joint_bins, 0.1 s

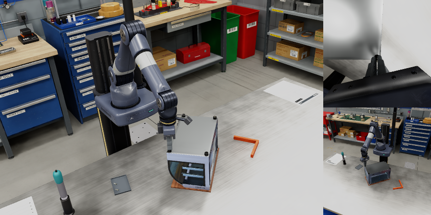R joints 5 46 78 -2 57 116, 560 -52 223, -1 -2 -100, 86 -51 0, 6. Torso joints 590. Base. Camera 1556 -666 1088, -75 44 -50, 55 83 -9

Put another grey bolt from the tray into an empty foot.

123 131 124 118 135 138 0 128 128 128 128
